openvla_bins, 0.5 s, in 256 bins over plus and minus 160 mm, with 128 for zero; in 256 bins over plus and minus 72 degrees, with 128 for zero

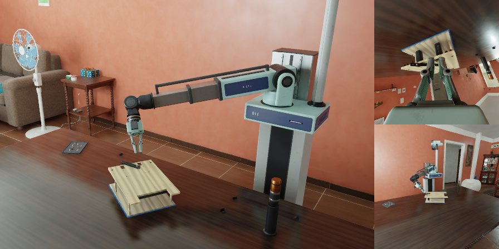R -223 118 1618, 18 94 -31, 98 -16 7, 10. Base. Camera 792, 3 -94 -35

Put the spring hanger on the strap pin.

120 134 96 155 78 141 28 128 128 128
